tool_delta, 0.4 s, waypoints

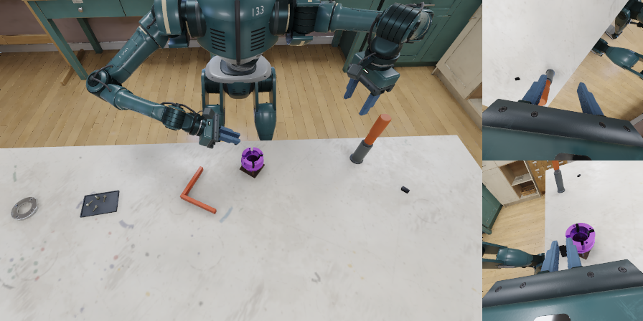R -24 603 497, 86 50 3, 3 1 -100, 15. L 314 446 493, 0 100 1, -37 -1 93, 60. Base. Camera 724, -1 83 56, 100 1 0

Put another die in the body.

R503502505500499499485 L500500500
